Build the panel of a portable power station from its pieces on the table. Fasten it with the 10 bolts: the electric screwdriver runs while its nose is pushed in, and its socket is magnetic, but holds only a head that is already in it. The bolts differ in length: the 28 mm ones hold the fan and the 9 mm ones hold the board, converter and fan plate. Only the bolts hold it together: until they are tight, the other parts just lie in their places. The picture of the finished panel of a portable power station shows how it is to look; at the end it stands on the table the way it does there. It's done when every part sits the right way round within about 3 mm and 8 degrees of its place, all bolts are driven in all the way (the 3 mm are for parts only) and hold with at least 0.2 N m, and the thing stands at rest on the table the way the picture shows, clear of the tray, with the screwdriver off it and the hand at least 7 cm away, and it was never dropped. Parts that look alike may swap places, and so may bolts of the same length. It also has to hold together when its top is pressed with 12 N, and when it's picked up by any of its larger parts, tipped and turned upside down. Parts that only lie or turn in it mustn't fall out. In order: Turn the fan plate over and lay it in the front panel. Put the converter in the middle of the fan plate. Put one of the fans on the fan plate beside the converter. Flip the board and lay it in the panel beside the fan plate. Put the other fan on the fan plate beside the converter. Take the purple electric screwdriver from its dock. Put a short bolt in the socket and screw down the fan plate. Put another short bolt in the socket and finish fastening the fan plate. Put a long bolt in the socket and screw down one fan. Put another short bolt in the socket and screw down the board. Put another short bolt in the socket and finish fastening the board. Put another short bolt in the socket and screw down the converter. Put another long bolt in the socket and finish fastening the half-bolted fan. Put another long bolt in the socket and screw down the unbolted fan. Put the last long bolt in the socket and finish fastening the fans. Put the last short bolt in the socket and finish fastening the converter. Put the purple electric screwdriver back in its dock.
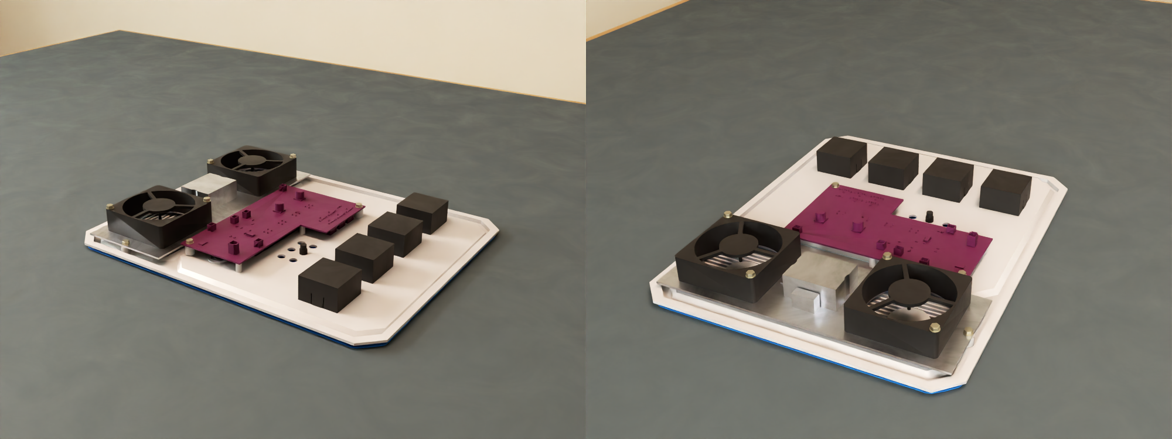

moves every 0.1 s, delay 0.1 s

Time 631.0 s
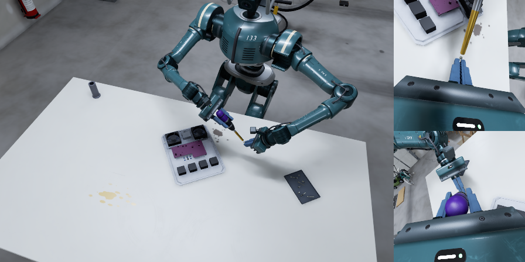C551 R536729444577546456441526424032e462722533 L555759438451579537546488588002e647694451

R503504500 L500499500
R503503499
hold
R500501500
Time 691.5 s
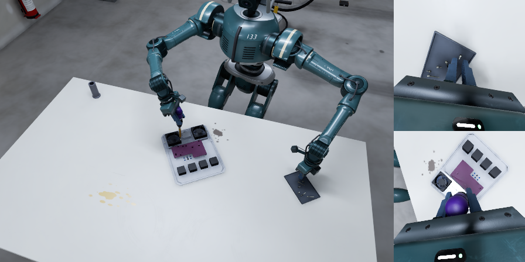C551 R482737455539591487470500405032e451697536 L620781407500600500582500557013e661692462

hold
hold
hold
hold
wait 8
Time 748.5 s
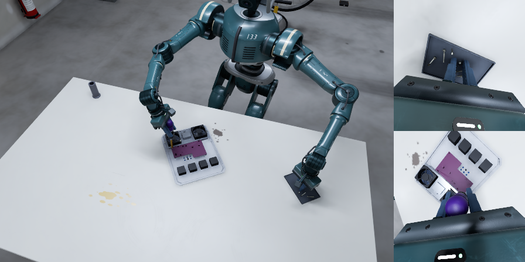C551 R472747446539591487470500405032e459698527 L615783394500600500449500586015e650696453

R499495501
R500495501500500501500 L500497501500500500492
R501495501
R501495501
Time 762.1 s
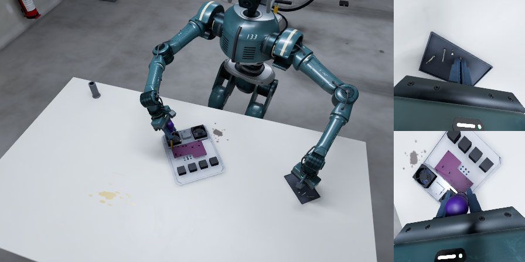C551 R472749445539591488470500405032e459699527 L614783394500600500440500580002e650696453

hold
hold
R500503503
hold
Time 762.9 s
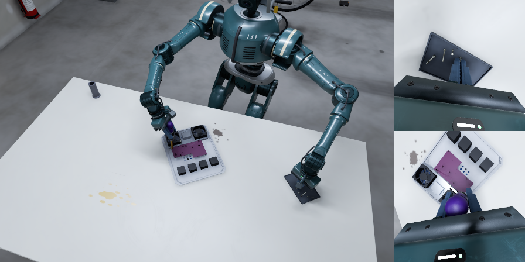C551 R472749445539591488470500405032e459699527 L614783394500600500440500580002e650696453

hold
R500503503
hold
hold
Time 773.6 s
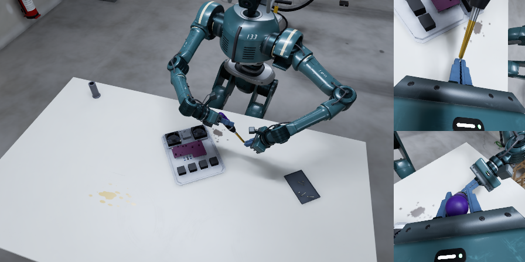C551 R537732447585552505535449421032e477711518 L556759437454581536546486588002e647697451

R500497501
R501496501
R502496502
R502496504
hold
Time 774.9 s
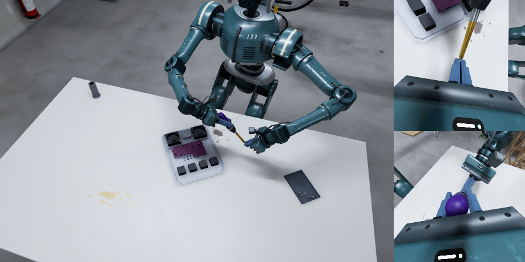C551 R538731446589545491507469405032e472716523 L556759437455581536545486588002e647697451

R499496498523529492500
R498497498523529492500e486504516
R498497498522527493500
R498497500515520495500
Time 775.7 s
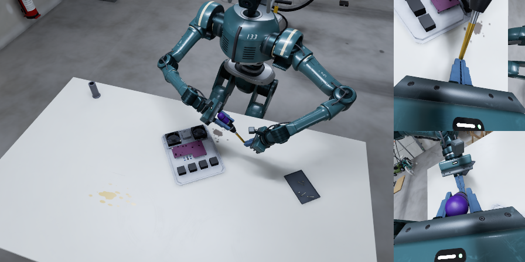C551 R538731443583543463454514413032e463719532 L556759437454581537546486588001e647696451

hold
hold
hold
hold
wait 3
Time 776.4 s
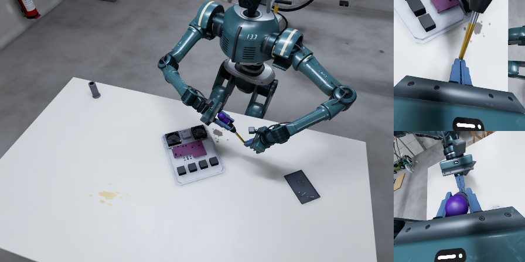C551 R538731444583543464455513412032e463719532 L556759437454581537546486588001e647697451

hold
hold
hold
hold
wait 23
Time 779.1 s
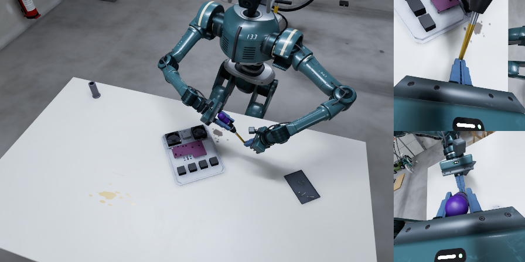C551 R538731444583543464455513412032e463719532 L556759437454581537546486588001e647697451

hold
hold
hold
hold
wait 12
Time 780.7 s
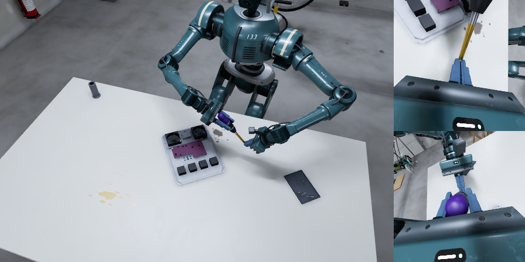C551 R538731444583543464455513412032e463719532 L556759437454581537546486588001e647697451

hold
hold
hold
hold
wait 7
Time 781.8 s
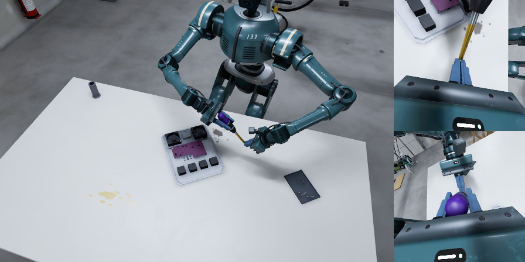C551 R538731444583543464455513412032e463719532 L556759437454581537546486588001e647697451

hold
hold
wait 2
L500496502500500500515
hold
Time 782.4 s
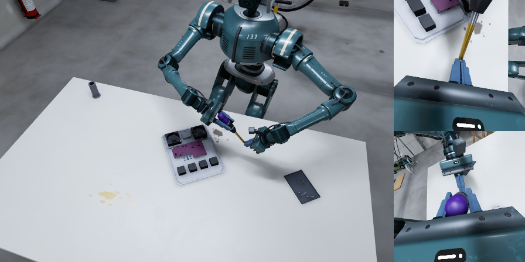C551 R538731444583543464455513412032e463719532 L556759437454581537546486588001e647697451

hold
hold
hold
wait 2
L500493502
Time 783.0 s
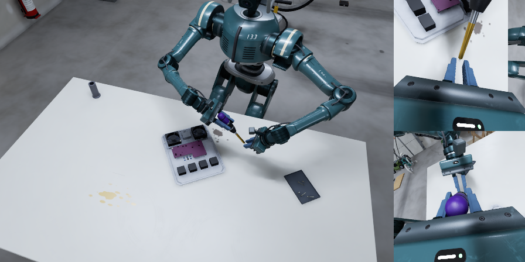C551 R538732443582543464454513412032e463719532 L556759437454581537546486588016e647697451

R499494503 L502490500499500500500
R498492503 L509485495498500499500
R495490504 L516483491497500499500
R490489503500499503500 L527488486494501497500
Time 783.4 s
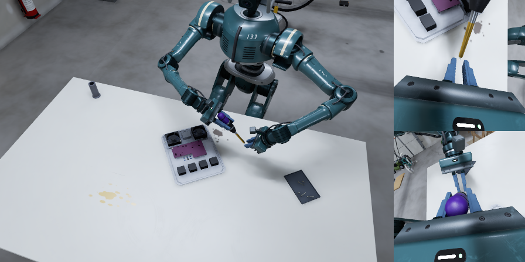C551 R537731444582543464454513412032e463719532 L557757436454581536546487588016e648696452

R486490502500499507500 L536496481491502495500
R484494500501498511500 L544504477488503493500
R482499498502496515500 L549509476487503492500
R482502496503495517500 L550510476487503491500
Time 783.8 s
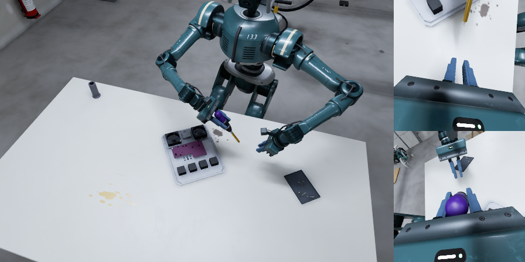C551 R532730443579551465455510411032e461714531 L571757428460588527547494588016e654693456

R481503496503496518500 L552510475486503491500
R481503496503496518500 L550509475487503491500
R480502496503495518500 L550508475487503490500
R480503496504494518500 L551509475487504490500
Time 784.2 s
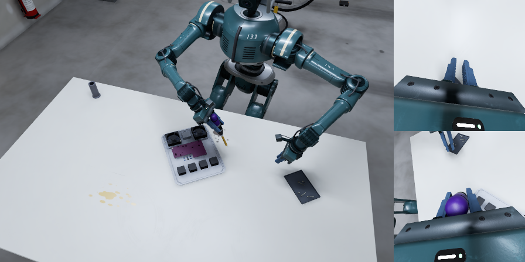C551 R525733441565571474459504409032e463704525 L592763416472595512551504586016e661690461

R480503497504494517500 L551509475487504490500
R482503497504495516500 L548510476488503490500
R483505498503496514500 L541511479489503491500
R488509500502497510500 L531516485492502494500
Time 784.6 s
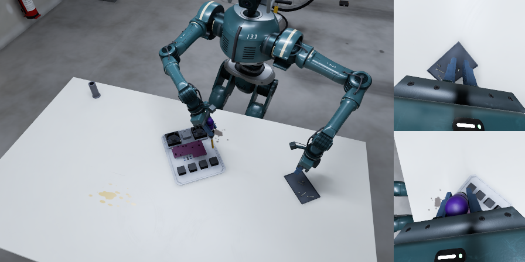C551 R517736438547586484466501406032e468695519 L613769405486599496556512582016e664689465

R493513501501498505500 L518518492495501496500
R497513503 L507515498
R498510503500500501500 L501509501
R499503503 L499502502499500500500
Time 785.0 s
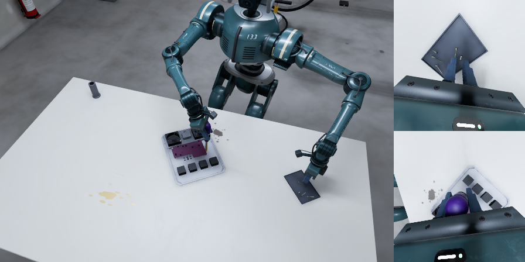C551 R513743438540591488470500405032e471696517 L622778400492599489559514580016e664690464

R500499502 L499497502
hold
hold
hold
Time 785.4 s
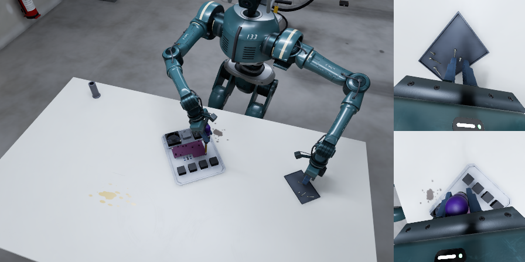C551 R513746438539591488469500405032e472697517 L622780400492599488559514580016e663691464

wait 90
R499495502
R499496502
R499497502
R500497503
R500497502
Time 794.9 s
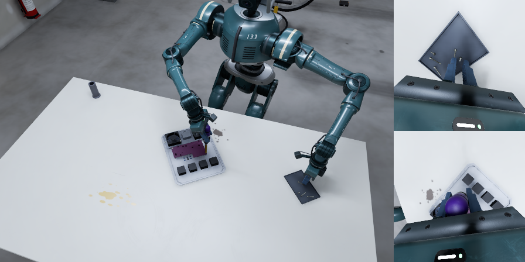C551 R513746438539591488469500405032e472697517 L622780400492599488559514580016e663691464

R499496501
hold
R500495502
R501495503
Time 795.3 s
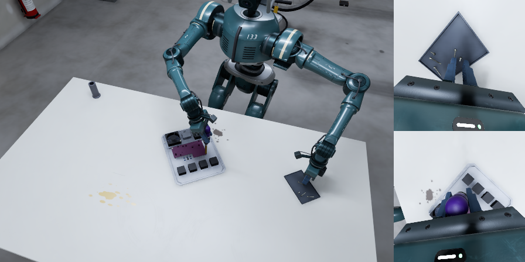C551 R513747437539591488469501405032e472697517 L622780400492599488559514580016e663691464

R501494504
R499494504
R498494504499500499500
R497495503
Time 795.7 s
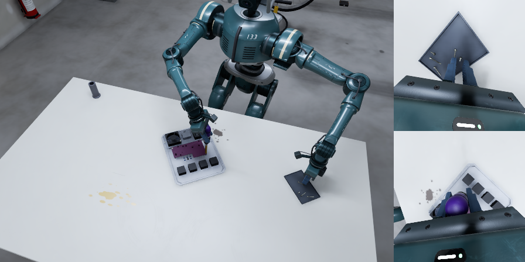C551 R513747438538591487469500405032e472697517 L622780400492599488559514580016e663691464

R498495502
R499495501
hold
R500495502
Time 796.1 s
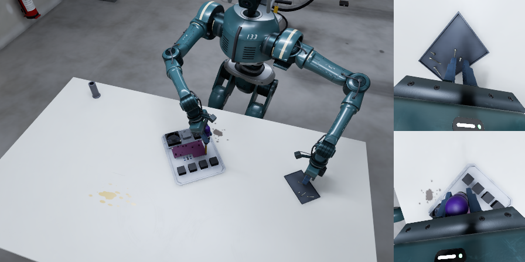C551 R513747438539591487469500405032e471697517 L622780400492599488559514580016e663691464

hold
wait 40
L500494502499500500497
L500496502499501500500
R500496502 L500500501500502500500
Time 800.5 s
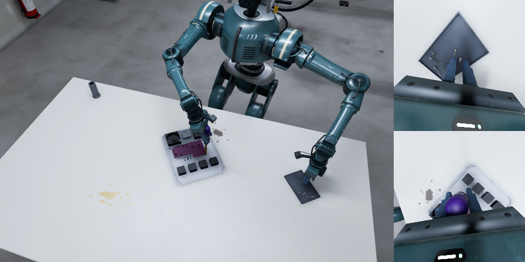C551 R513747438539591488469500405032e472697517 L622780400492599488559515580015e663691464

L500501501500503500500
R500496503 L500499501
L501497501
R499497503 L502496501
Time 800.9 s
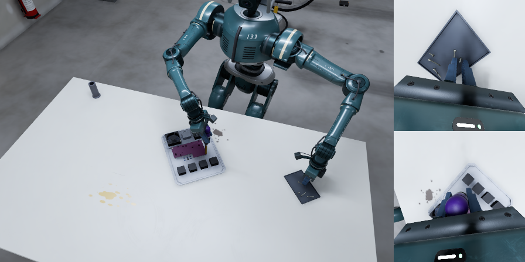C551 R513748438539591488470500405032e472697517 L622782399491599488561515578013e663691463

L502495501
R499498502 L502496501
L501497501
R500499502 L501497501499500500495
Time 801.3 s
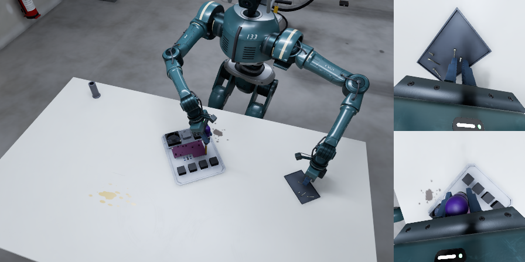C551 R513748438539591487469500405032e472698517 L623783399491599488561515578013e662692463

R500500502
R500503503
R500503503 L499496500
R500503503
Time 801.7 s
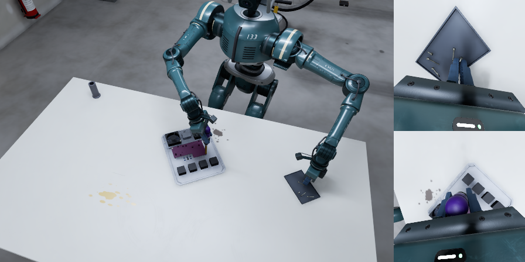C551 R513748438539591488470500405032e472698517 L623783399491599489561514578006e663692463

L500496501
L500495503
L501496503500500499500
R499503503 L501496504503500497500
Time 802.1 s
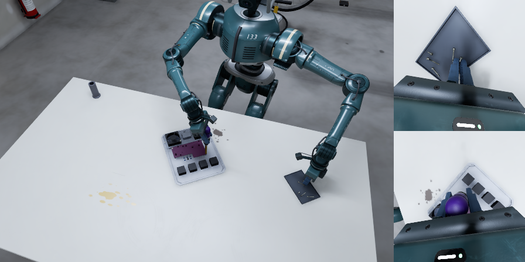C551 R513749438539591488470500405032e472698517 L623783399491599488561515578005e663691464

L501497504506500495500
L501498503508500494500e488501488
L500498503507500494500
R500503503 L500498503504500496500
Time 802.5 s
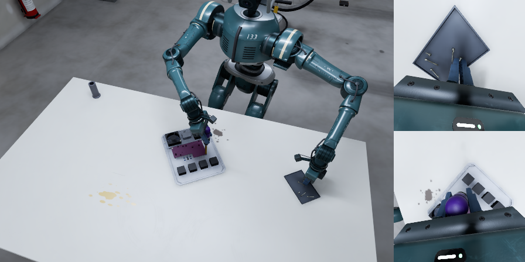C551 R513749438539591487470500405032e472698517 L624783400496600496562506579005e660693461

L500498503502500498500
L500498503501500499495
hold
hold
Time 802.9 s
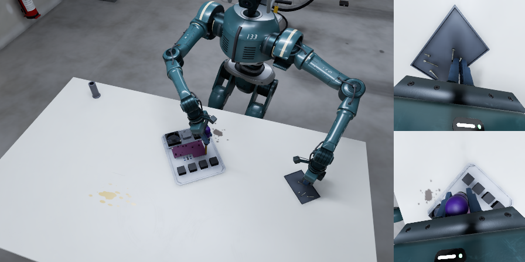C551 R513749438539591488470500405032e472698517 L624783400500600500562500579005e658694459

hold
hold
hold
R499503503
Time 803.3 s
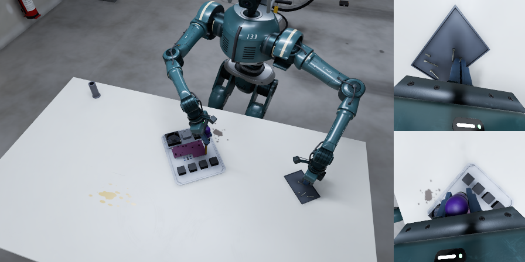C551 R513749438539591488470500405032e472698517 L623783399500600500562500579002e658694459

hold
hold
hold
hold
